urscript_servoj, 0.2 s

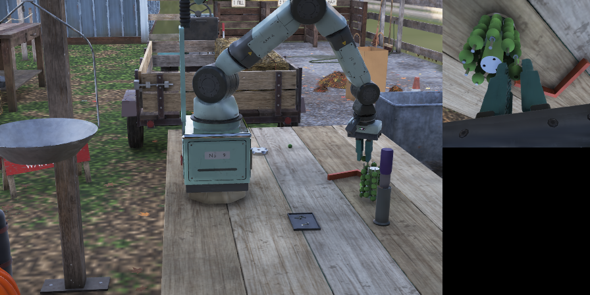R joints 27 44 22 111 -15 24 -54, 468 -78 139, 10 15 -98, -83 56 0, 16. Camera -119 -1804 694, 7 96 -28, 100 -8 0
servoj([0.4784, 0.7665, 0.3893, 1.9368, -0.2566, 0.4200, -0.9368])
rq_move(211)

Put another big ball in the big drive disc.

servoj([0.4751, 0.7694, 0.3857, 1.9374, -0.2590, 0.4139, -0.9353])
rq_move(254)
